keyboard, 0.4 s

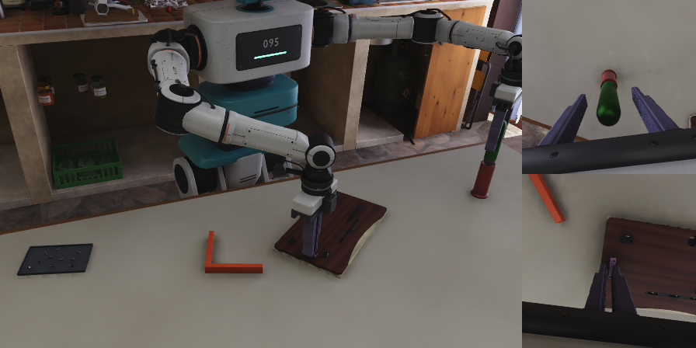R 129 735 882, 0 100 0, 54 0 84, 9. L 651 597 1182, 0 100 0, -60 0 -80, 80. Base. Camera 774, 1 52 85, 100 -2 0

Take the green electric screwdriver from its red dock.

R> a20 r29 w5 e11 z40 L> f20
